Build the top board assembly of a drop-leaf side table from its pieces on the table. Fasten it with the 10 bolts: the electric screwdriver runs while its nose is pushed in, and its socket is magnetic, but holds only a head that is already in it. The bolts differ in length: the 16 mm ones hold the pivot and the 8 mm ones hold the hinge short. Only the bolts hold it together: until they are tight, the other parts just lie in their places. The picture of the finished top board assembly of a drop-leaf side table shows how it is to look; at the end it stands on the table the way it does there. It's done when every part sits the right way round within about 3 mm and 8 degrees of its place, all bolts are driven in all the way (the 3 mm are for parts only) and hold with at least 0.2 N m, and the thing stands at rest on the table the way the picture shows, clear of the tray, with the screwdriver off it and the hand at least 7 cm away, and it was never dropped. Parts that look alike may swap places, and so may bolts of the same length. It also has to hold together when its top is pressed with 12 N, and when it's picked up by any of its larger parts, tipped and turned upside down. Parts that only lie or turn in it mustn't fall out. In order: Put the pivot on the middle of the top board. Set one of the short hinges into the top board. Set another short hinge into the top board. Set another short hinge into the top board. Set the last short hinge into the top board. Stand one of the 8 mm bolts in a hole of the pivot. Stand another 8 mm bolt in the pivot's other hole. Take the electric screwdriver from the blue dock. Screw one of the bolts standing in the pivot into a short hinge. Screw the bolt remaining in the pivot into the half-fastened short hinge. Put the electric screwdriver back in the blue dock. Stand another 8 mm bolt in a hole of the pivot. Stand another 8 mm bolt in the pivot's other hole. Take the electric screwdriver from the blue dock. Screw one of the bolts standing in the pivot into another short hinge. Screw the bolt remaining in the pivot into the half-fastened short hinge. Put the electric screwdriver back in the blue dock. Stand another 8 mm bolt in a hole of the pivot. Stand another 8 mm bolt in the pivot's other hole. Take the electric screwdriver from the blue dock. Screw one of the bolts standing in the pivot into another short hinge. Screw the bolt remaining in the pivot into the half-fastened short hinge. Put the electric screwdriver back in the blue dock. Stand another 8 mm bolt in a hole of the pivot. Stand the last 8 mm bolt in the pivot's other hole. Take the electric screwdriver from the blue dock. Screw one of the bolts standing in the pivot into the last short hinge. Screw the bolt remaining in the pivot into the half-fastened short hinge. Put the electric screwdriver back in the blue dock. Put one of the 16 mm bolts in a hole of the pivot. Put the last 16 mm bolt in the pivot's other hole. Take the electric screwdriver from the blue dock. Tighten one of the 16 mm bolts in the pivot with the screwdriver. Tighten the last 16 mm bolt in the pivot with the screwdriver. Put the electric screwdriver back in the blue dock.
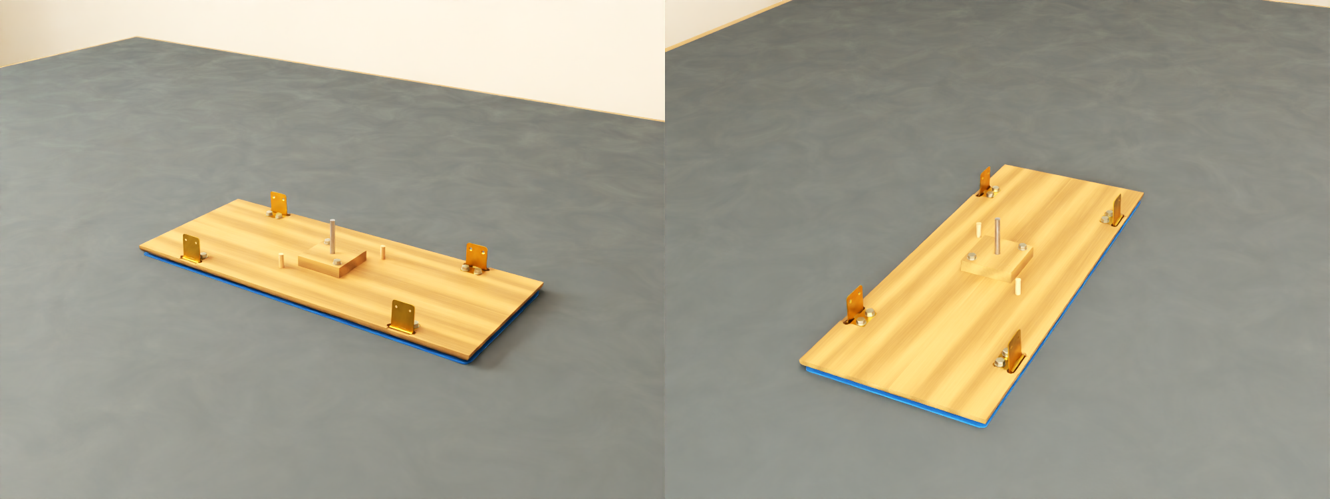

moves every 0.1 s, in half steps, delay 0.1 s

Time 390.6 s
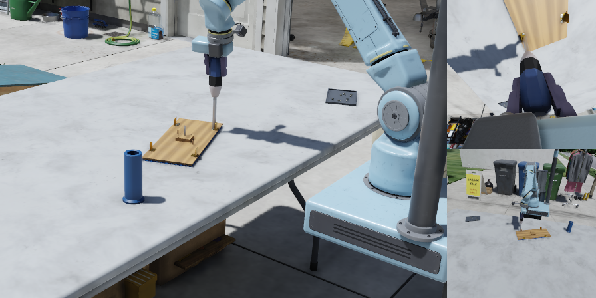C522 R503630706507598516409500542033e558541657

hold
R500510500
hold
hold
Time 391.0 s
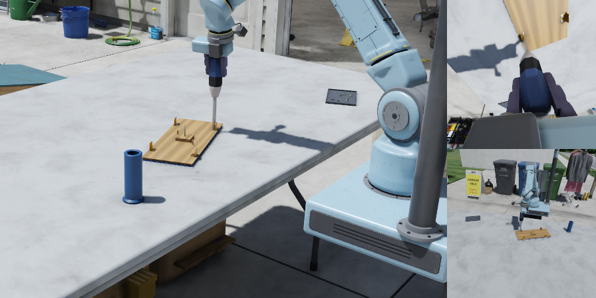C522 R503630706507598516409500542033e558541657

hold
hold
hold
hold
